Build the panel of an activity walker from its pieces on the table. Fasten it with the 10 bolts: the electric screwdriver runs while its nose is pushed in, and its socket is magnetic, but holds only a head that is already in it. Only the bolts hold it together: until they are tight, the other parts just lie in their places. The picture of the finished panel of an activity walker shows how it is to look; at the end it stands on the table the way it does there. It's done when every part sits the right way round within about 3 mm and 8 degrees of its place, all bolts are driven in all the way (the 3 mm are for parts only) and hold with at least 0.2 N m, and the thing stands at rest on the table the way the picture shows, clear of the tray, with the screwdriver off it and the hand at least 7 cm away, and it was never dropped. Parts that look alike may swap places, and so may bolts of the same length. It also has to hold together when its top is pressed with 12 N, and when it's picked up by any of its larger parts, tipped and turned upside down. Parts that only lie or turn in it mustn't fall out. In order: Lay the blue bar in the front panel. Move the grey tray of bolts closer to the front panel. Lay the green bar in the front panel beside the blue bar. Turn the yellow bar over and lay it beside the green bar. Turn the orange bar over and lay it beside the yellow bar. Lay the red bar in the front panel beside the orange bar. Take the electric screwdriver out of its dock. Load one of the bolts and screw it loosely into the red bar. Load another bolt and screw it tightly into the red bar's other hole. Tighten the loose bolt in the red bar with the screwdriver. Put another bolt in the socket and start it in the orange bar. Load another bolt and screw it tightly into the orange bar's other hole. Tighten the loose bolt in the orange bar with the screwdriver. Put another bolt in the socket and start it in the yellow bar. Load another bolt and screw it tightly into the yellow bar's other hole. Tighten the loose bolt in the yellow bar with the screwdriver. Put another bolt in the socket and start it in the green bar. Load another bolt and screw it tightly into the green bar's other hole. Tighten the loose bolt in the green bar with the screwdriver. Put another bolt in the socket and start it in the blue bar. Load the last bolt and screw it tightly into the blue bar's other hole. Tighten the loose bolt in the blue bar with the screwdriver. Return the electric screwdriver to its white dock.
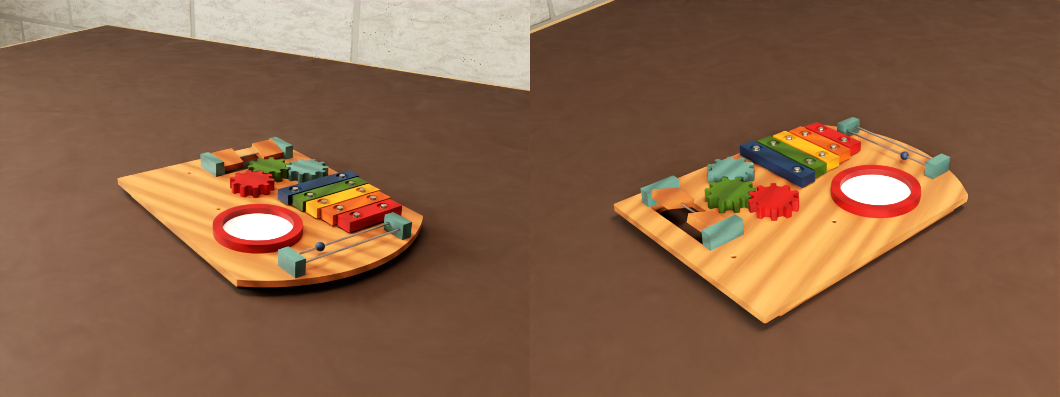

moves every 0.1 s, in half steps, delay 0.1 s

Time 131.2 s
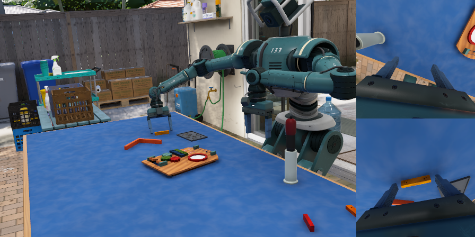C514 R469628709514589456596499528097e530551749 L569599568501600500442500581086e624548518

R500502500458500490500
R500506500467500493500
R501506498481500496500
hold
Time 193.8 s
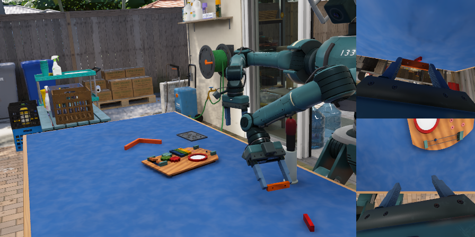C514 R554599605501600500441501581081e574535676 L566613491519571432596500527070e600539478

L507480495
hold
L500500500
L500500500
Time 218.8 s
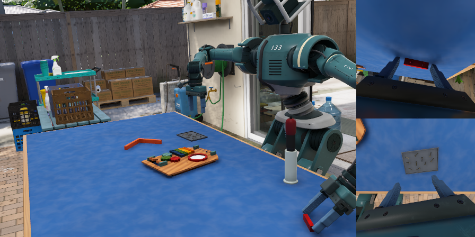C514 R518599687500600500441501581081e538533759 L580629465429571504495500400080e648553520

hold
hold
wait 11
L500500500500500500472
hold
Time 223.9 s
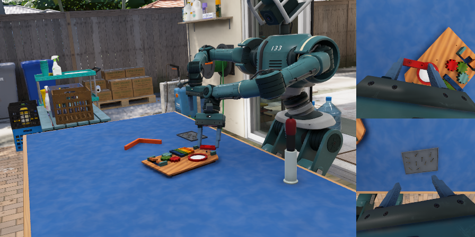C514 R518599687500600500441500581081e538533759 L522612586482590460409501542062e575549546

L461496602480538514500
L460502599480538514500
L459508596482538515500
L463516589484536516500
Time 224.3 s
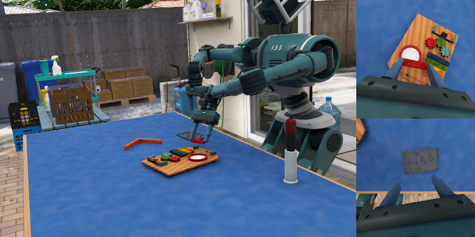C514 R518599687500600500441500581081e538533758 L513612607462580455424501565062e564548563

L469526570487532515500
L477534549490526513500
L484532528495518509500
L493520512498510503500
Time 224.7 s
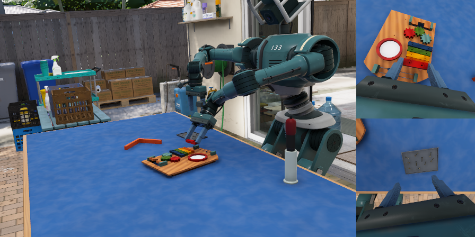C514 R518599687500600500441500581081e538533758 L507618620445572457439501579062e560551577

hold
hold
hold
hold
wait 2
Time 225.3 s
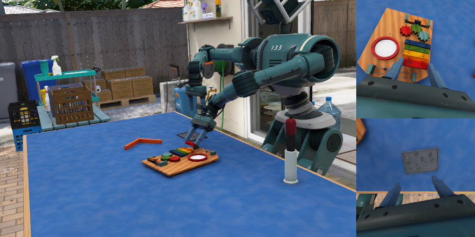C514 R518599687500600500441501581081e538533759 L507619621443571459441500581062e560552578

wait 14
L500502500
L502512501
L504522500500498500500
L504526500
L503522499
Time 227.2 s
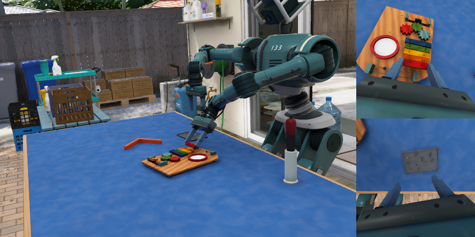C514 R518599687500600500441500581081e538533759 L507622621444571458441500581062e560554578

L499516497
L495512497e499498506
hold
hold
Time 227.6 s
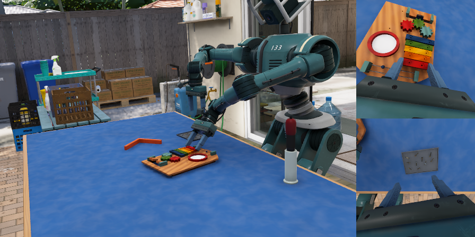C514 R518599687500600500441500581081e538533758 L507625621444571458441500580062e560555579

hold
hold
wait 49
L500500500500500500514
L500500500500500500505
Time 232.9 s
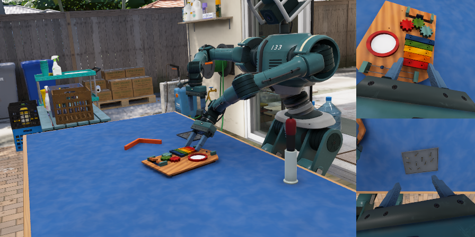C514 R518599687500600500441501581081e538533758 L507626621444571458441500580062e560555580

hold
hold
L500496500
L500482500
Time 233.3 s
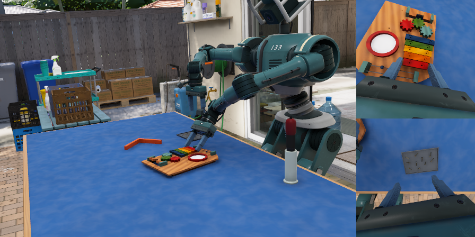C514 R518599687500600500441501581081e538533758 L507626621444571458441500580067e560555580

L500464500
L501444498
L502434497
L501438498
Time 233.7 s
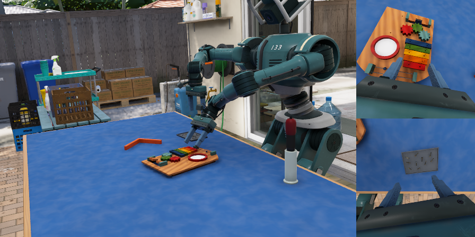C514 R518599687500600500441501581081e538533758 L507619621444571458441500581067e559551578

L502450501
L501472503
hold
L500500500
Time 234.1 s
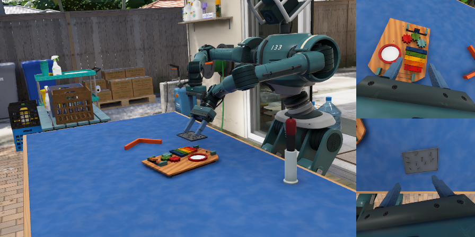C514 R518599687500600500441501581081e538533758 L507608621444571458441500581067e559545576

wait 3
B500499500
B500493500
B500484500
B499476500
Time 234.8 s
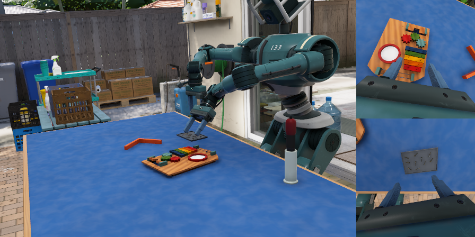C514 R517599688500600500441500581081e538533759 L507608622444571458441500580067e559545577

B499472500
B499472500
B500476500
B500483500
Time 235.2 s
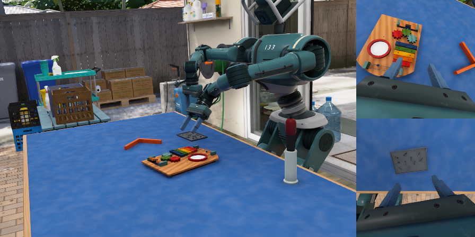C514 R513599699500600500441501581081e534533769 L503608633444571458441500580067e555545586

hold
hold
hold
hold
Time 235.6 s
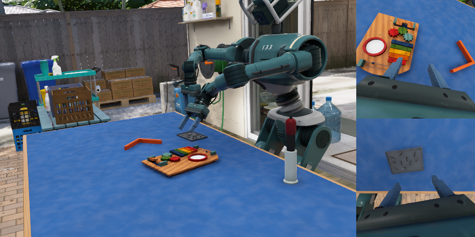C514 R512599702500600500441501581081e532533773 L501608635444571458441500580067e553545591

hold
hold
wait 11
L501500498
L518488480505496498500
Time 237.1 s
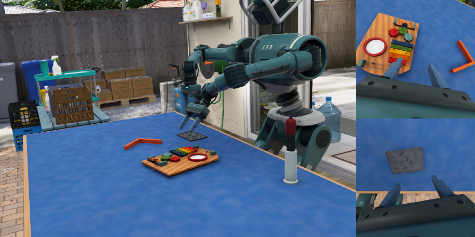C514 R512599702500600500441501581081e532533773 L501608635444571458441500580067e553545590

L539472455514490496505
L554462434519486495500
L561460424521484496500
L566460425522482494497
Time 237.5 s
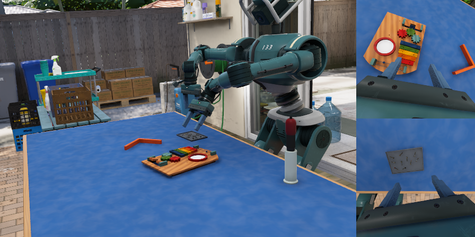C514 R512599702500600500441501581081e532533773 L508604627447576461436495577072e556543579

L568458426520482493500
L568458426520482493500e562476411
Re500500500 L568458424520480493500
L566456425519480490500
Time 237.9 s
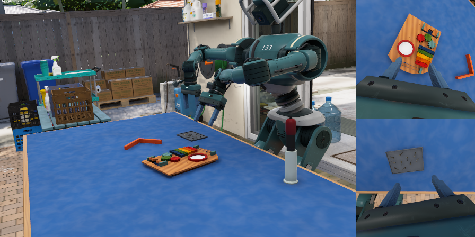C514 R512599702500600499441501581081e532534773 L522595612455583467427487567069e568539559

L565454426519480490500
L568460426518480489505
L565458426517480491500
L567456427517480491500
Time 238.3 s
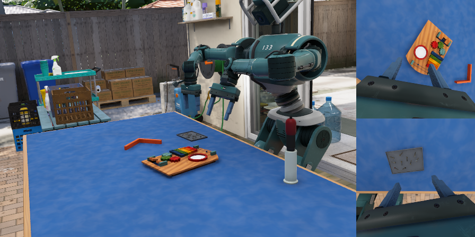C514 R512599702500600500441501581081e532533773 L536586597464589474418483554072e586534543

L568454428517478491500
L568454428518478489500
L568452426516478488500
L567458423516478488500
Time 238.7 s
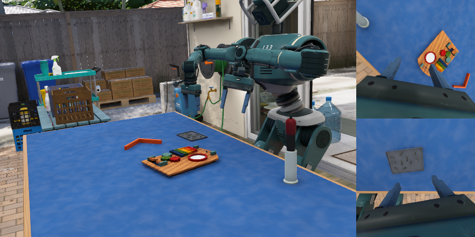C514 R512599702500600499441501581081e532533773 L550577582473594481410482539074e609532533

L569464419516478488500
L570474418514478487500
L572482417512478486500
L571492419511478488500
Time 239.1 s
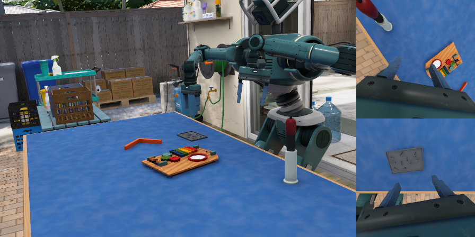C514 R512599702500600499441501581081e532533773 L564569566483598488404486522074e634532532

L571498419511478488500
L572500417512478486500
L571498419512478486500
L564498428510480487500
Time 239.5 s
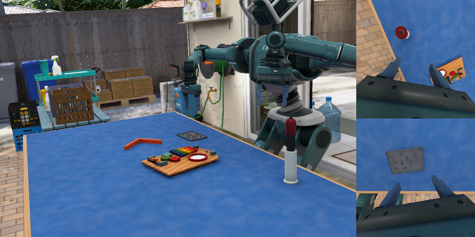C514 R512599702500600499441501581081e532533773 L579568549493600495400493506074e653534535

L556498442506484490500
L536498465504490493500
hold
L501500498
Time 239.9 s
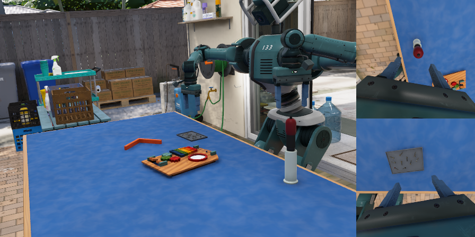C514 R512599702500600500441501581081e532533773 L591567538500600501400500494074e662534539

hold
hold
hold
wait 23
L497508498500500500491
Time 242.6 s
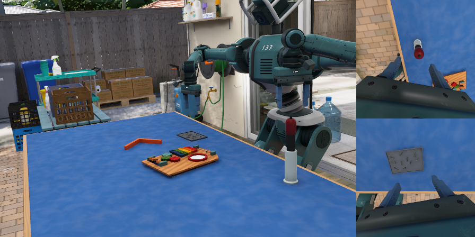C514 R512599702500600500441501581081e532533773 L591567537500600501400500494074e662534539

L491522492
L488536489500500500487
L490546490
L493550492500500500497
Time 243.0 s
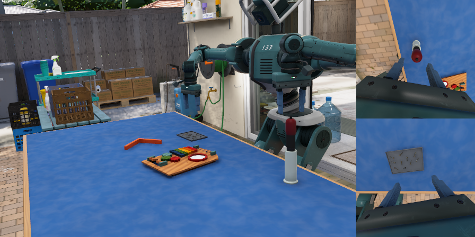C514 R512599702500600500441501581081e532533773 L589572536500600501400500494059e662534539

L496552495
L498552499500500500497
L500554500
L500552500
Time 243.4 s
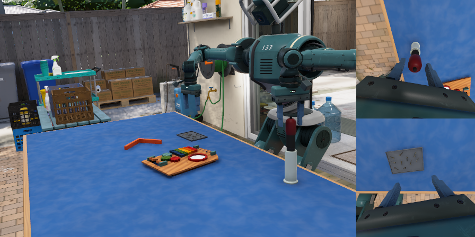C514 R512599702500600500441501581081e532533773 L588583535501600501400501494053e662534539

L498550499
L499536502
L499520502
L500504500499500502503
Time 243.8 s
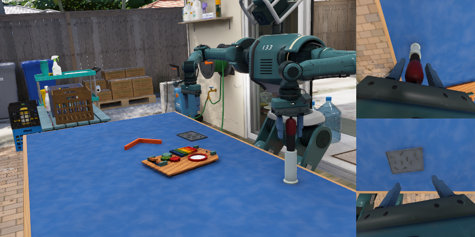C514 R512599702500600500441501581081e532533773 L588593535501600501400501494053e662534539

L500500500
L500500500500500500497
hold
hold
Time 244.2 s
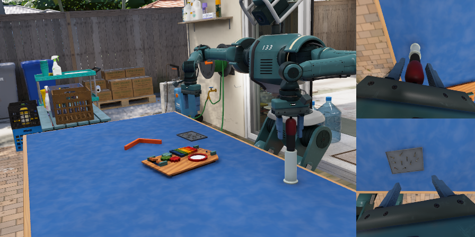C514 R512599702500600500441501581081e532533773 L588593535500600501400500494051e663534539

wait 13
L500500500500500500496
L503500499
L505500496500500500460
L505500496500500500460
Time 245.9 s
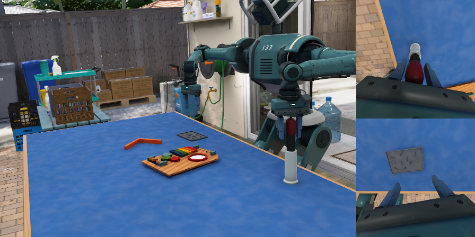C514 R512599702500600500441501581081e532533773 L588593535500600501400500494046e663534539

L501500498500500500463
hold
hold
hold
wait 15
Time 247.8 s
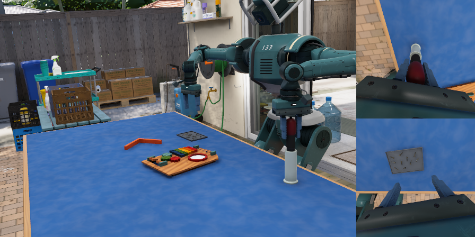C514 R512599702500600500441501581081e532533773 L589593535501600501400501494035e663534540

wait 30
R500500500500500500497
R501504498 L500482500
R501510494500502500492 L498456499
R502514492500504500500 L498432499
R502516492500504500495 L500422500
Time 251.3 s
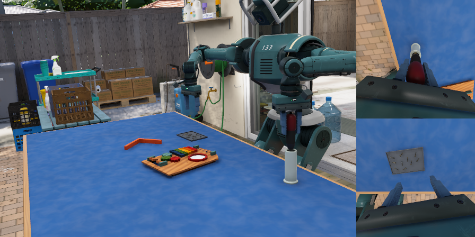C514 R512600701500600500441501581073e531533773 L589587534500600501400500494035e663534540

R503518490500504500500 L502420501
R503518490500504500495 L503420499
R502518492 L496422502502508501500
R502518492500504500495 L491424508503518502500
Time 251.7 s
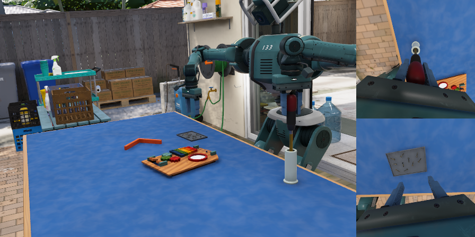C514 R513604699500600500444500583063e529533771 L589571534500600501400500494035e662534539

R503518490 L468444528505532503500
R503518490500504500495 L441474552509544505500
R500518491 L422494568510550506500e428490477
R500518491500504500495 L416502574510550506500
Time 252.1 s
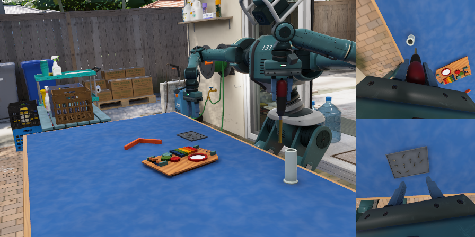C514 R513608697500600500446500584053e527534769 L581561542498600506402497520035e653534535

R502518492 L415500573509548508500e419486484
R502518492500504500495e492512493 L415500573510548510500
R500516491499504502500 L416498572509548512500e419488493
R500518491499504502495e493512492 L419500569509548512500
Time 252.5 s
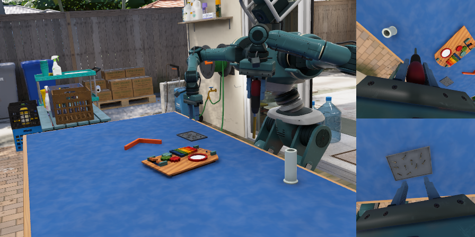C514 R513612695500600500448500586043e525534766 L563562556496599514415489552035e635532532

R501516489500504500500 L419498569508548514500e420486503
R505520491500504500495 L419504569508548514500
R503516490500504500500 L417500570507548516500
R506518490500504500495 L421504570507548516500
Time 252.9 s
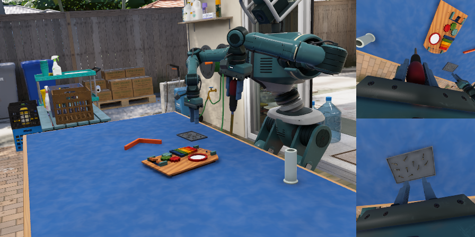C514 R514615693500600500451500587033e523536764 L546562571493597521440479577035e618530532

R504518489 L420500572507548516500
R503518490500504500495 L418498571508546518500
R502518492 L417498570507546520500e422502532
R502516492500504500495e492506491 L419498566507546520500
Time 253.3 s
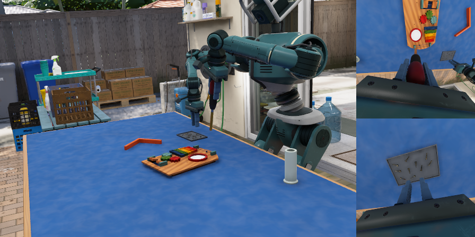C514 R515619691500600500453500588023e521538761 L528563585491595529472469591035e600532536

R503516490500504500500 L420498565507546520500
R502514488497504501496 L421500566506544522500
R502516488500504500500 L430508562504540521500
R502516488500504500500 L439516555504536521500
